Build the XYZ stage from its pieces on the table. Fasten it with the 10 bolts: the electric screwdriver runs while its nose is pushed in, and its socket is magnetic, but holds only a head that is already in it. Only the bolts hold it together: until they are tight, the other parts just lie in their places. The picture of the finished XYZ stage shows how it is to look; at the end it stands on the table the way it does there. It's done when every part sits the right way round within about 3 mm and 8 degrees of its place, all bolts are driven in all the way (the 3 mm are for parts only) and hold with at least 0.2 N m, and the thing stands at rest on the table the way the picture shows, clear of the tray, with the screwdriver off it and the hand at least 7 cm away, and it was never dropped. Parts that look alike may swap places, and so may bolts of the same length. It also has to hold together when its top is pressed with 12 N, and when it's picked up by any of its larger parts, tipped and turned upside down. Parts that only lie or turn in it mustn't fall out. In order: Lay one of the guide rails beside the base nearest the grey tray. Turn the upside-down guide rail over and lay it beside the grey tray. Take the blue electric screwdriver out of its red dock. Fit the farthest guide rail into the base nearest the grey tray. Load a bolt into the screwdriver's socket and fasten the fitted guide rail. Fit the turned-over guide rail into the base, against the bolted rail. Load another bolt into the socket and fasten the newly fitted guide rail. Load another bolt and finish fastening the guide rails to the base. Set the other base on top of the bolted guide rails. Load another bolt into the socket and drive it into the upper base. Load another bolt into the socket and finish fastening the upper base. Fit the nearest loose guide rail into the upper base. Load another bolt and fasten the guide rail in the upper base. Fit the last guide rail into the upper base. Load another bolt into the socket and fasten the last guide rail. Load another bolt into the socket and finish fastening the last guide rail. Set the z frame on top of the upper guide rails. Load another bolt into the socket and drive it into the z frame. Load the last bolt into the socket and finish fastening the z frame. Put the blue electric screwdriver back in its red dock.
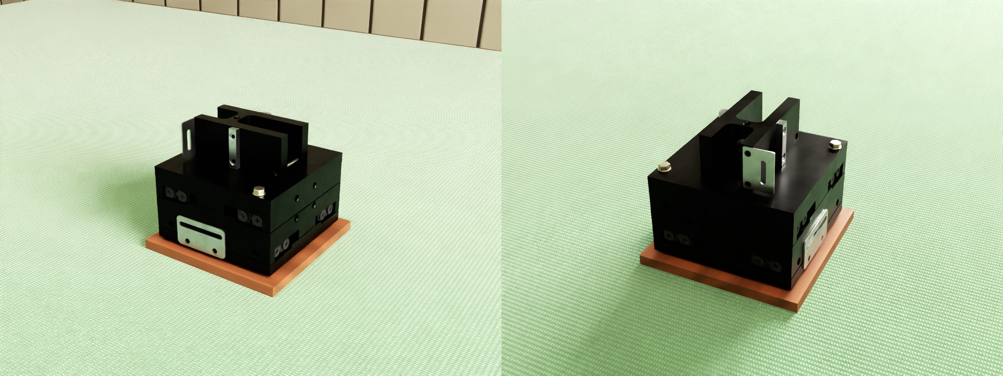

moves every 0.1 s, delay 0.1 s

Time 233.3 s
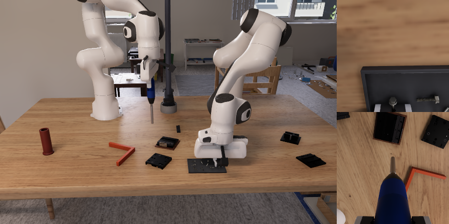C523 R482588533502600500486500401035e411495621 L551659487499600500400499501002e604532558

L499487500499497500500
L499484502498493499500
L497485505496484499500
L495490508495476499500
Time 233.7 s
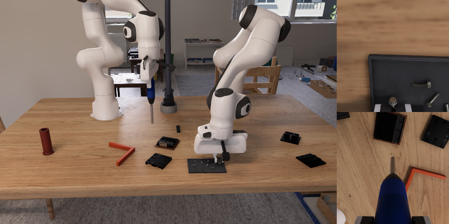C523 R482588533502600500486501401035e411495621 L550653488500600497400500493002e603528560

L494494511494470498500
L494495512495468497500
L493495512496467498500
L493494512497467498500
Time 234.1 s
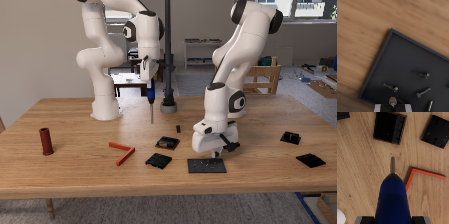C523 R482588533501600500486501401035e411495621 L548651492505599491414500449002e595521565

L494494512498467498500
L494495512499466498500
L494496512500466498500
L493495512500466499500
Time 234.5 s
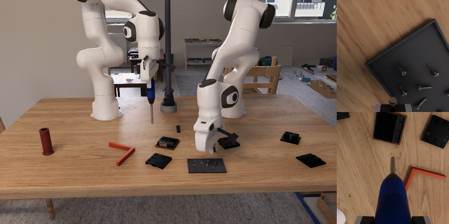C523 R482588533501600500486501401035e411495621 L545648498512599493451499413002e588517569

L493495513500466500500
L493495513500466500500
L493495513500467500500
L494495512500467500500
